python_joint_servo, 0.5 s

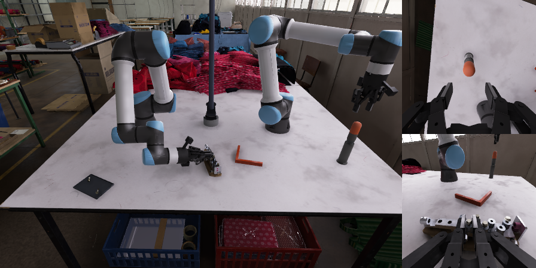R joints 5 30 120 96 20 34, 426 -29 60, -36 91 -21, 93 37 0, 11. L joints -54 -15 110 96 90 -39, 395 647 295, 0 0 -100, 26 -97 0, 60. Camera 1267 -17 686, -85 -3 -52, -3 100 -1
right.servo_j([0.082, 0.525, 2.100, 1.683, 0.357, 0.596])
right.gripper.move(0.011)
left.servo_j([-0.936, -0.259, 1.929, 1.667, 1.571, -0.672])
left.gripper.move(0.060)

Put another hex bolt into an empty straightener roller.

right.gripper.move(0.017)
